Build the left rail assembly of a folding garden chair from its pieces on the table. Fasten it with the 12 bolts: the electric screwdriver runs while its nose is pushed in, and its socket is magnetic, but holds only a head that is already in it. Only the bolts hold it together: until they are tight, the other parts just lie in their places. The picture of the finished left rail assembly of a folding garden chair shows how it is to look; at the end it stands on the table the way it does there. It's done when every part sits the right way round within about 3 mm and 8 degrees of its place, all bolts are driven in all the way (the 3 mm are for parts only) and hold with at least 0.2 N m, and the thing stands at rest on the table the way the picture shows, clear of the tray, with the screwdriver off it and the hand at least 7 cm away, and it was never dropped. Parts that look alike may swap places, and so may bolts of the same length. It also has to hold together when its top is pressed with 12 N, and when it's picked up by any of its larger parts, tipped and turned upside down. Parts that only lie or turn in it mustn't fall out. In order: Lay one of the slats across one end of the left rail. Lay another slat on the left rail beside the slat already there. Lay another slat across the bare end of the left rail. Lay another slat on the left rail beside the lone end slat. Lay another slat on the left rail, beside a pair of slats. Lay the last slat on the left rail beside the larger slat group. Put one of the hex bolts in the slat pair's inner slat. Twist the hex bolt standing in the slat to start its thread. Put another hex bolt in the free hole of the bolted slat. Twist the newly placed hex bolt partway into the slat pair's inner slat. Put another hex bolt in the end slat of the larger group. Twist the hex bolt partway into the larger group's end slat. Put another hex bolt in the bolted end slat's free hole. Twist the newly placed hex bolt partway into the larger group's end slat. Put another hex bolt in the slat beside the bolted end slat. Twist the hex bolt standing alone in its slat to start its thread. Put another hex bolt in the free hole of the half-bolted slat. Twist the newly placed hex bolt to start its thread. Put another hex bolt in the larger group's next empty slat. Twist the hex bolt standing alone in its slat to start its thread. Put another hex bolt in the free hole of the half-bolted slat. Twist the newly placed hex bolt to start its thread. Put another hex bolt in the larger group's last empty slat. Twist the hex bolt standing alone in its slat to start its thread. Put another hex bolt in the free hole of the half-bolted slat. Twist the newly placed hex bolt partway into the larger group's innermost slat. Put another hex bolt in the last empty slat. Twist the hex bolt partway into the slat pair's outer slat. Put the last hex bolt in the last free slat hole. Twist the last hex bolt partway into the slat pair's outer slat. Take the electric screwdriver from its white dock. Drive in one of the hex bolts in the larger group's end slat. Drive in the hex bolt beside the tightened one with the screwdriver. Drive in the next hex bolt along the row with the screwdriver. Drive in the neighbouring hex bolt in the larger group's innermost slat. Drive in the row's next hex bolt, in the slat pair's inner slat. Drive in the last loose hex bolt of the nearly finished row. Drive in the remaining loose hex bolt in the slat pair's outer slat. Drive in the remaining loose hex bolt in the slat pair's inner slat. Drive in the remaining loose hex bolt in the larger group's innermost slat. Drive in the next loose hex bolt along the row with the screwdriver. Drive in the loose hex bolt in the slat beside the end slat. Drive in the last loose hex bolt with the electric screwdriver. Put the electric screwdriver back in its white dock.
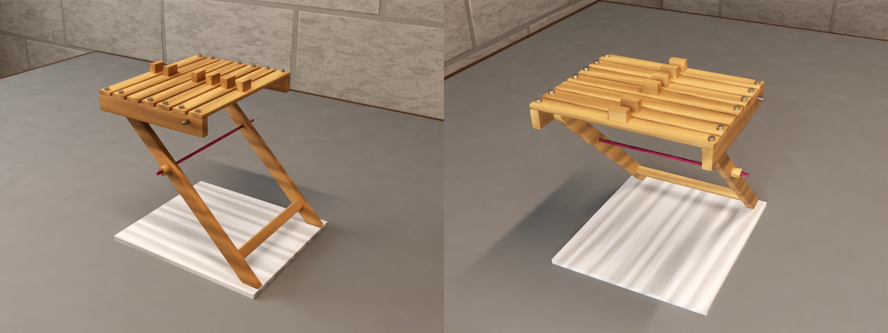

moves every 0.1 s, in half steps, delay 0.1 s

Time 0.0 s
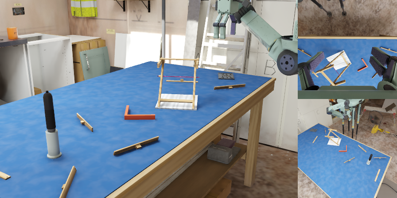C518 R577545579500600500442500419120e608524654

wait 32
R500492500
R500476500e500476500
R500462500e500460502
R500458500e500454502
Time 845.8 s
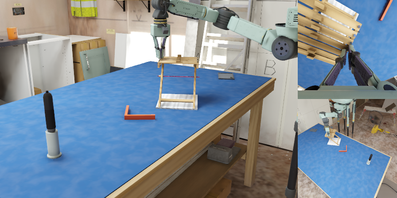C518 R514576652499600501404499472005e596537683

R498504498
R496504500
R498504502
R500504502
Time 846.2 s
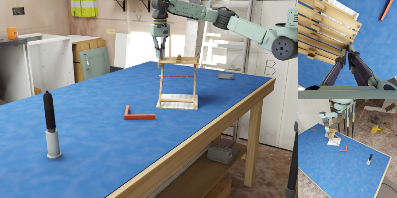C518 R513576652499600502404500472005e596537682

R502504502
R502504502
R504504500
R502504498
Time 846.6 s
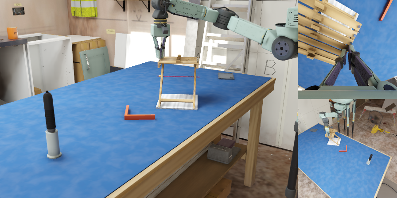C518 R514576652499600501404499472005e596537683

R500504498
R500504498500524498500
R502504500500556500500
R504504500500574500500
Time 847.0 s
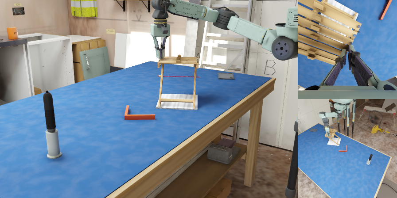C518 R514576652499600502401500483005e596536682

R504504498500578500500
R504504498500578500500
R504504498500578500500
R502504498500578500500
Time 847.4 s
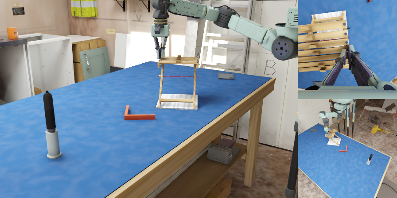C518 R515576652500600502408499539005e597534682

R502504496500578498500
R502506496500578500500
R502506496500580500500
R502504496500580500500
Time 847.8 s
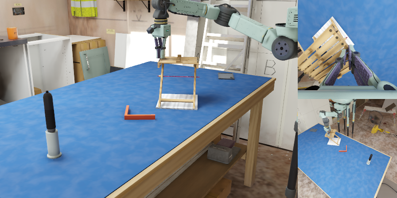C518 R515576651501600502437499578005e597532682

R500506496500580500500
R500506496500580500500
R500506496500580500500
R498504496500578498500
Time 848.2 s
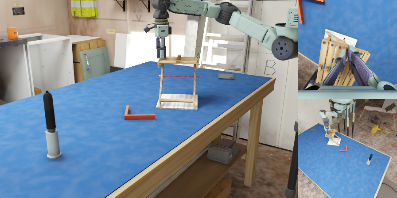C518 R516576650501600501497499600005e598529681

R498506496500576498500
R498506498500554500500
hold
R498506500500506500500
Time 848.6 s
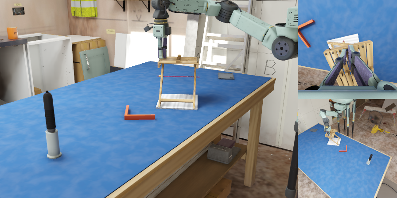C518 R515576650502600500538499592005e598527680

hold
hold
R500506500e504486494
hold
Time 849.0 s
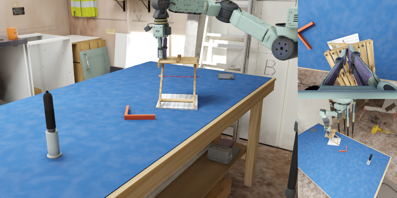C518 R515576650502600500541499591005e599526680

hold
R500506500500498498514
R500506500500498500506
R500506500500500500500
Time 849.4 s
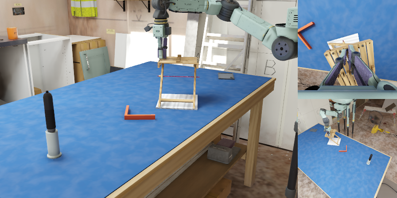C518 R515576650502600500541499591005e599525679

R500506502
hold
R500500500500488500500
R500498500502474500500
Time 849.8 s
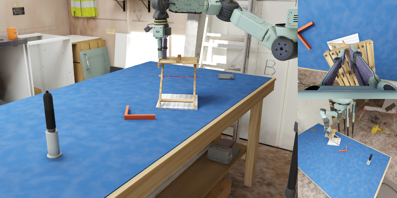C518 R515576650502600500540499592012e599525679

R500498500502456500500
R502498502500440500500
R500500504500432500500
R500500504500428500500
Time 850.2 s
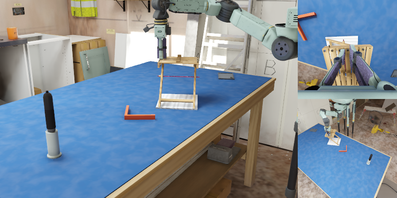C518 R516576650502600501505499600012e599527680

R500500502500430500500
R500500504500430500500
R498500504500428500500
R498500504500430500500
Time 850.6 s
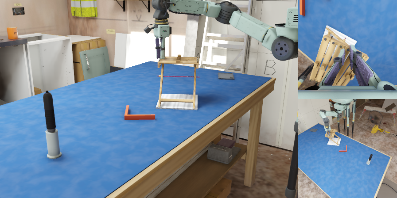C518 R516576651501600501461499592012e598529681

R498500502500430500500
R498500504502430500500
R496500502500430500500
R496502502500428500500
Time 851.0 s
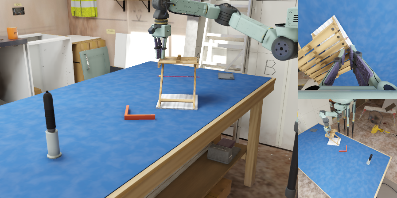C518 R515576651500600502417499556012e598532682

R496502502500428500500
R498500500500430500500
R496498500500430500500
R496500500500430500500
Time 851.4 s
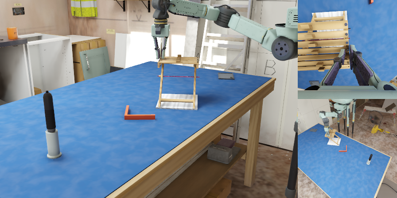C518 R514576652499600501400499507012e597535682

R496502500500446500500
R498500500500466500488
R500500500502484500500
hold
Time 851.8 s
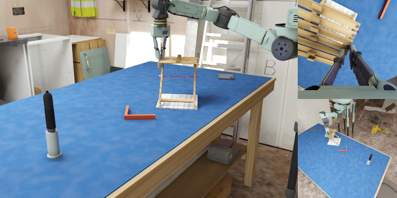C518 R514576652499600501404499473009e596536683

R500500500500500500500
R500502500
R500504500
hold
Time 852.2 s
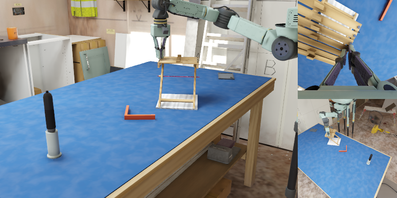C518 R514576652499600501404499472005e596536683

hold
R500504500500502500500
R502504500500526500500
R502504500500556500500
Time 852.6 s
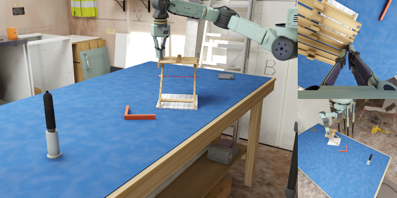C518 R514576652498600501402499479005e597535683

R504504500500574498500
R504504500500580498500
R504504498500580500500
R504504498500580500500
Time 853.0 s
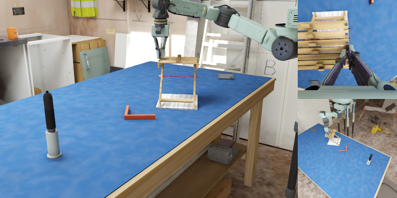C518 R514576652500600502405499532005e597533682

R504506498500580500500
R504504498500580500500
R502504496500578500500
R502506496500578498500
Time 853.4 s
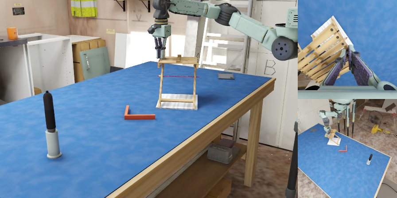C518 R515576651500600502438498578005e598531681

R502504496500580498500
R502506496500578500500
R502506496500580500500
R500504496498580500500
